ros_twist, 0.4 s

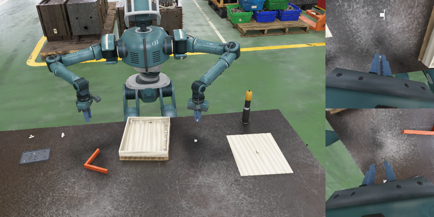R 391 -338 144, -1 0 -100, 99 -16 -1, 27. L 390 270 77, 0 0 -100, -40 -92 0, 7. Base. Camera 1712 16 1035, -84 4 -55, 7 100 -4

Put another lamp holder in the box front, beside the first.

right_twist: {linear: {x: -0.030, y: -0.222, z: -0.024}, angular: {x: -0.01, y: -0.01, z: -0.53}}
right_gripper: {position: 0.023}
left_twist: {linear: {x: -0.023, y: -0.156, z: 0.041}, angular: {x: 0.00, y: 0.01, z: -1.11}}
left_gripper: {position: 0.000}
cmd_vel: {linear: {x: 0.000, y: 0.000}, angular: {z: 0.000}}
